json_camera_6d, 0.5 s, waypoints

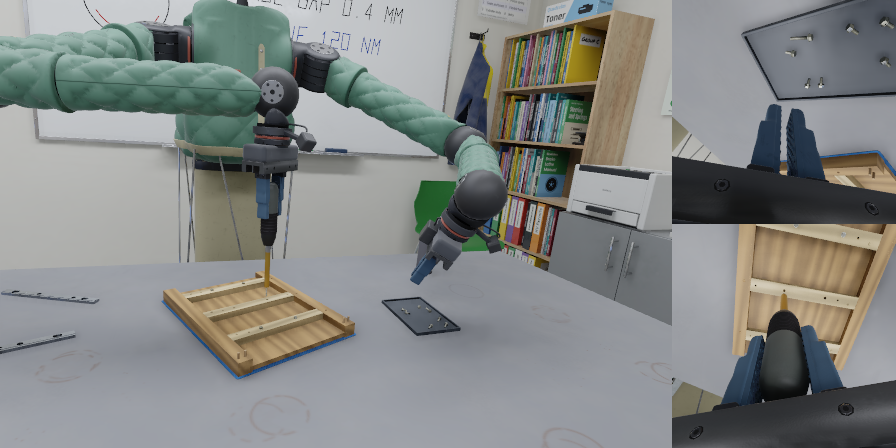R -123 -25 767, -7 97 23, -44 18 -88, 31. L 165 103 829, -42 74 52, -28 44 -85, 7. Camera 362, 7 -97 -23
{"right": {"position": [-0.123, -0.025, 0.767], "rotation": [0.897, 0.167, -0.410, -0.436, 0.179, -0.882], "gripper": 0.031}, "left": {"position": [0.165, 0.103, 0.829], "rotation": [0.862, 0.507, -0.022, -0.280, 0.438, -0.854], "gripper": 0.007}}

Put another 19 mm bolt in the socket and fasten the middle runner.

{"right": {"position": [-0.123, -0.026, 0.767], "rotation": [0.897, 0.166, -0.409, -0.436, 0.179, -0.882], "gripper": 0.000}, "left": {"position": [0.189, 0.114, 0.840], "rotation": [0.382, 0.670, -0.637, -0.885, 0.065, -0.461], "gripper": 0.009}}
